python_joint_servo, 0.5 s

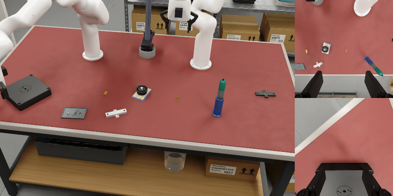R joints -4 40 -34 91 25 57 -10, 582 -640 853, 0 0 -100, -58 -81 0, 80. L joints 39 -32 -9 122 -5 90 -149, 340 194 1133, 0 0 -100, 0 100 0, 89. Camera 1718 254 1869, -76 -11 -64, -15 99 0
right.servo_j([-0.069, 0.692, -0.596, 1.588, 0.441, 0.995, -0.179])
right.gripper.move(0.080)
left.servo_j([0.677, -0.557, -0.156, 2.126, -0.082, 1.567, -2.596])
left.gripper.move(0.089)

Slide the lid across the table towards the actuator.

right.servo_j([-0.082, 0.723, -0.580, 1.590, 0.457, 0.962, -0.190])
